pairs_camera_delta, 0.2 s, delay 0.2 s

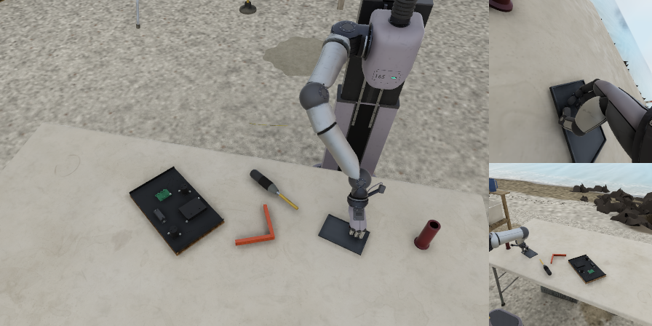R 375 230 1278, 1 57 82, -2 82 -57, 3, tips 14 28 91, 15 51 92, 5 37 62, -8 34 56. Base. Camera 1125, -1 -65 -76

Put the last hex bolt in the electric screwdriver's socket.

position x=+0 y=-3 z=+1 rotation rx=+0.1 ry=+0.0 rz=+0.0 grip=-1 thumb thumb_x=+0 thumb_y=+0 thumb_z=-1 index index_x=+0 index_y=-1 index_z=-1 middle middle_x=+0 middle_y=+0 middle_z=+0 ring ring_x=+0 ring_y=+0 ring_z=+0
